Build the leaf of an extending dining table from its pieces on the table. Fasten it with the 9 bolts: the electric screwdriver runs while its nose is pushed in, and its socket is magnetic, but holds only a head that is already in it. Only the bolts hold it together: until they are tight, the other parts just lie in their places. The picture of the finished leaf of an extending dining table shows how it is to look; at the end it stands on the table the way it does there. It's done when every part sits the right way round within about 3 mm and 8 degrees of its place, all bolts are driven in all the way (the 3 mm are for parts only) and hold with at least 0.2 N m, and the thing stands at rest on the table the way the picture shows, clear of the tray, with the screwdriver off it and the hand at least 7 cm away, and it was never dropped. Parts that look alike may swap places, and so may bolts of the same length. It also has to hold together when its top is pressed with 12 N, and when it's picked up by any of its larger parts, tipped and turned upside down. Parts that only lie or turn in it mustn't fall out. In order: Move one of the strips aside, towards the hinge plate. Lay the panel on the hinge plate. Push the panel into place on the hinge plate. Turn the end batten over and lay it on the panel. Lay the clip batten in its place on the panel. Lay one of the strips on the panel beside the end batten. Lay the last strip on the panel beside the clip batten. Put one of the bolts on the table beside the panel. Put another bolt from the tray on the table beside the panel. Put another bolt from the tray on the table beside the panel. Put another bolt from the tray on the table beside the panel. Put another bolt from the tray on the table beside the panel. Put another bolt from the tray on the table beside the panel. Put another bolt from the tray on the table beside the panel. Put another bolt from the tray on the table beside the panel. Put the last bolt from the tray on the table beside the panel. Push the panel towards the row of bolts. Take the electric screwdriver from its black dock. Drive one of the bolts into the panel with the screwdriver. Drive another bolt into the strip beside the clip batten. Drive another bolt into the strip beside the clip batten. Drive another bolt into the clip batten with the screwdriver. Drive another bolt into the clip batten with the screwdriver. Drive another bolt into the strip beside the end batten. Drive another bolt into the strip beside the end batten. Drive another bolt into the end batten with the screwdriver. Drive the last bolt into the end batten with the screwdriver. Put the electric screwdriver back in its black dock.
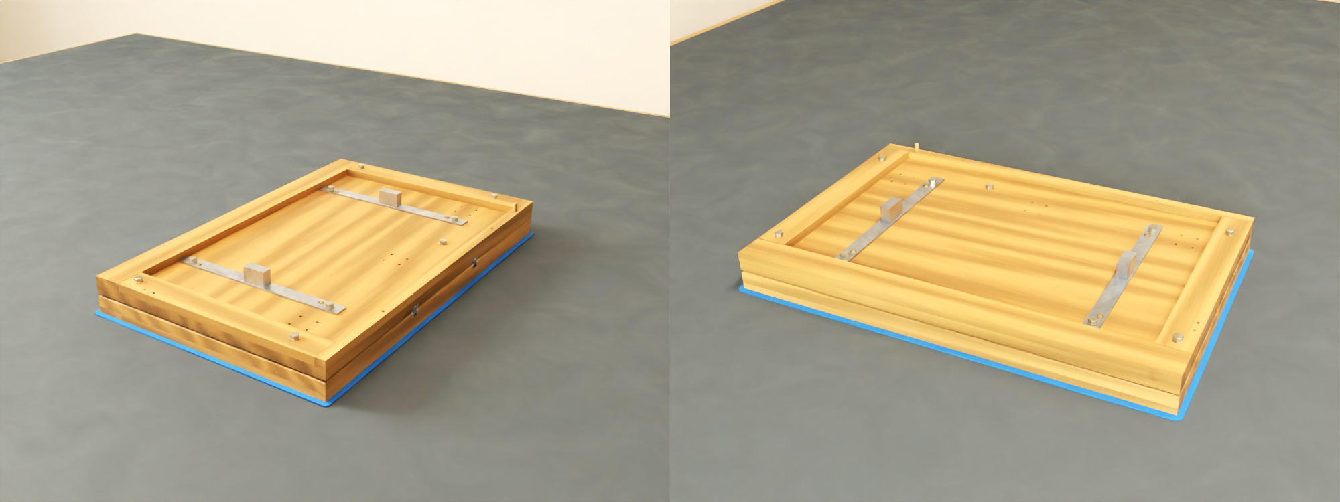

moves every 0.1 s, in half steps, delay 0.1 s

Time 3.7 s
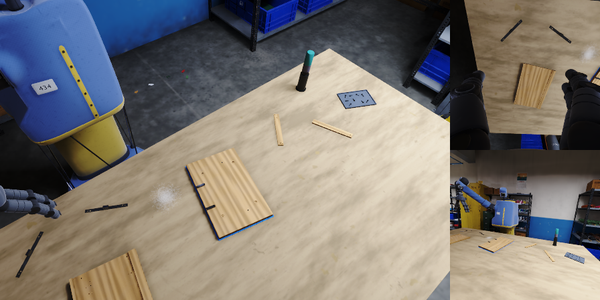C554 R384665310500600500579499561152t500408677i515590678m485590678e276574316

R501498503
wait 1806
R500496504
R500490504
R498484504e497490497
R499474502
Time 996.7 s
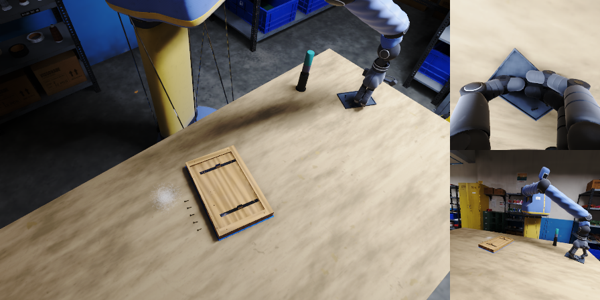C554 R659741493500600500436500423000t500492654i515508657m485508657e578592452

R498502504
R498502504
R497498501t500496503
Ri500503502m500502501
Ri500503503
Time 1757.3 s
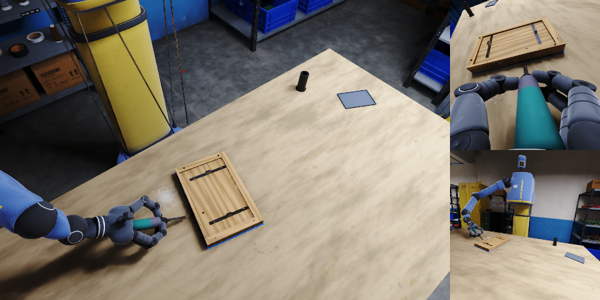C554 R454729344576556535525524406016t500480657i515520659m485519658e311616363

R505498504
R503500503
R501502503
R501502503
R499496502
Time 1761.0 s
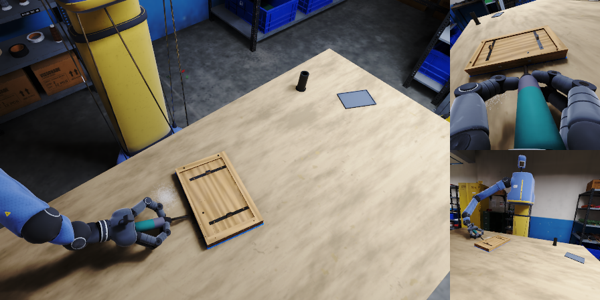C554 R457731345581545537530522407016t500481657i515519659m485519658e313621365

R498502504500498489500
hold
Rt500512493
R499498502
R494496500
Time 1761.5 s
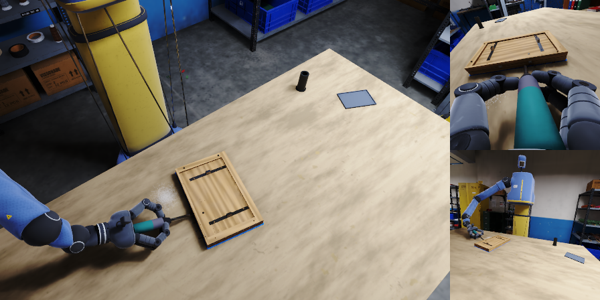C554 R456732345583540538533520408016t500480657i515519659m485519658e314623367

R488494497
R481494492e499488493
R478494491
R480492492
R484494496
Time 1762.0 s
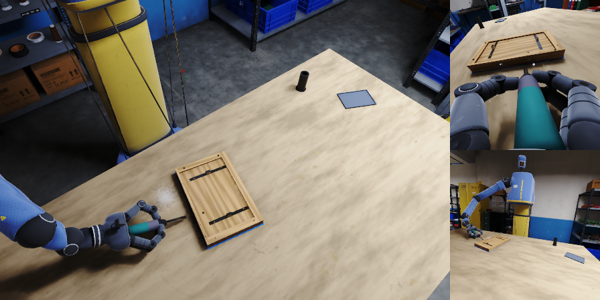C554 R452731343583540538533520408016t500480657i515519659m485519658e313621366

R493494497
hold
R499496502
hold
hold
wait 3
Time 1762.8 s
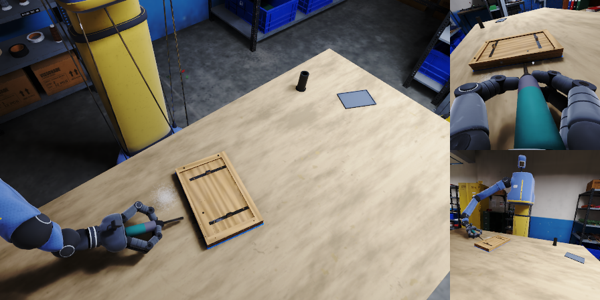C554 R451731342583540538533520408016t500480657i515519659m485519658e311621366

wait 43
R499494502499500502500
hold
R500490504501504507500
R503488508502508516500
R505486509502510520500
R511486511504512523500
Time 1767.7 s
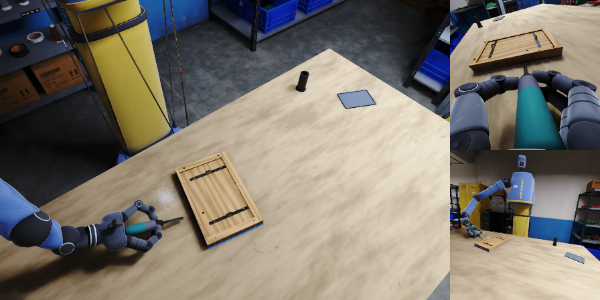C554 R451730342582544537529523407016t500480657i515519659m485519658e310619366

R511486511504512523500
R508488507501508518500
R502490505501504509500
R501494503
hold
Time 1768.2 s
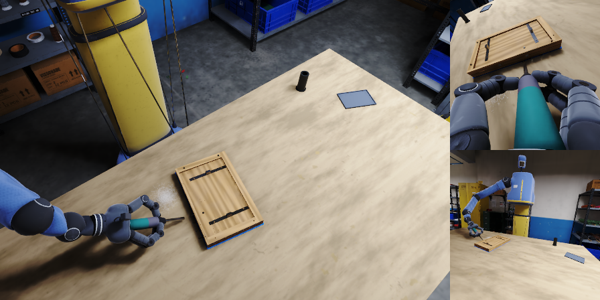C554 R452728344577556531517530406016t500480657i515519659m485519658e307617365

hold
hold
R500496504
hold
hold
hold
hold
hold
hold
hold
hold
hold
hold
Ri500490496
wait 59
Ri500490495
hold
hold
hold
hold
hold
hold
hold
hold
hold
hold
hold
hold
hold
R504496502
R507494499
R512494496
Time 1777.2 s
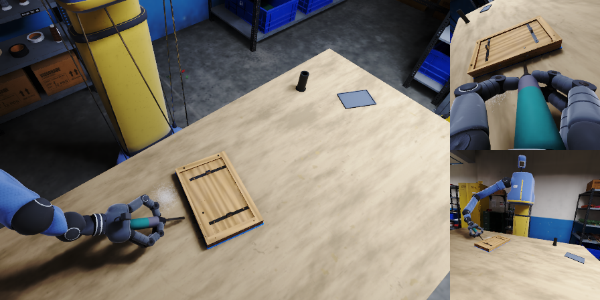C554 R453729344577556532517530406016t500480657i515519659m485519658e308617365

R516492493
R519494497
R519496501
R519498508
R516498509
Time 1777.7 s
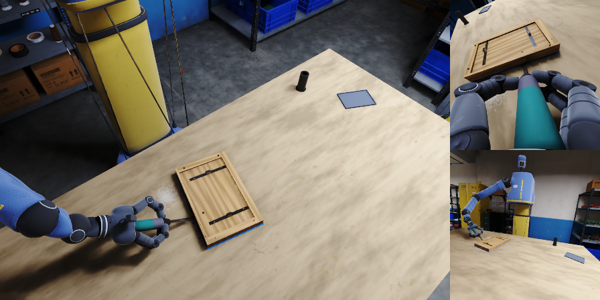C554 R457728342577555532517530406016t500480657i515519659m485519658e311618365

R507498509
R499498508
R494498509
R494496509
R493496506
